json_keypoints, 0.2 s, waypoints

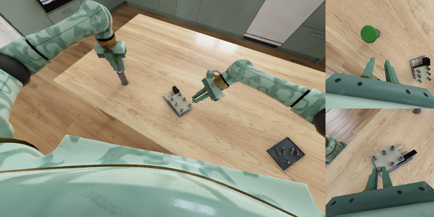R 462 -91 101, -26 60 -76, 90 44 4, 13. L 510 301 191, 0 0 -100, 19 -98 0, 29. Base. Camera 126 13 601, 45 9 -89, 19 -98 0
{"right": {"points": [493.3, -162.8, 192.2, 447.3, -98.3, 100.5, 477.3, -83.7, 101.9]}, "left": {"points": [509.9, 301.4, 311.1, 514.8, 277.3, 191.1, 505.6, 325.0, 191.0]}, "base": [0.0, 0.0, 0.000]}

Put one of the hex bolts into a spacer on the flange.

{"right": {"points": [495.0, -158.2, 180.2, 453.0, -90.0, 90.1, 474.3, -79.6, 91.1]}, "left": {"points": [509.5, 301.0, 311.3, 514.5, 276.8, 191.4, 505.2, 324.6, 191.2]}, "base": [0.0, 0.1, 0.000]}
